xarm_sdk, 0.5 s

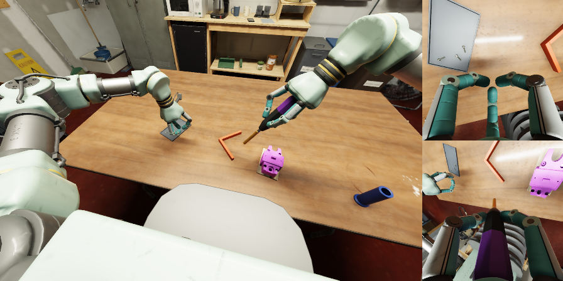R 451 -91 270, -13 50 -85, -63 -71 -32, 26, tips 0 -19 145, 20 12 146, -17 11 146. L 505 248 93, 6 -19 -98, 43 -88 20, 12, tips 0 14 133, 12 -7 133, -12 -7 132. Base. Camera 101 17 563, 61 14 -78, 22 -98 0
right.set_servo_cartesian([450.9, -91.4, 270.3, -159.5, 24.2, -32.9])
right.set_gripper_position(154)
right.move_thumb(0.0, -19.4, 145.5)
right.move_index(19.9, 11.6, 145.9)
right.move_middle(-17.1, 10.7, 145.8)
left.set_servo_cartesian([505.4, 247.6, 92.6, 168.6, 1.5, 25.7])
left.set_gripper_position(74)
left.move_thumb(0.0, 14.2, 132.7)
left.move_index(12.1, -7.1, 132.7)
left.move_middle(-12.2, -7.4, 132.4)
base.move(0.0, 0.0, 0.0)

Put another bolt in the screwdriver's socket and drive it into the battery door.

right.set_servo_cartesian([450.9, -91.8, 271.3, -159.5, 24.2, -32.9])
right.set_gripper_position(64)
right.move_thumb(2.0, 2.6, 133.5)
right.move_index(-16.2, -9.3, 117.9)
right.move_middle(13.8, -1.4, 125.8)
left.set_servo_cartesian([524.2, 300.4, 75.4, 179.1, 0.0, 42.2])
left.set_gripper_position(92)
left.move_thumb(0.0, 16.1, 132.7)
left.move_index(13.4, -8.2, 132.7)
left.move_middle(-13.3, -7.4, 132.4)
base.move(0.0, -0.1, 0.0)
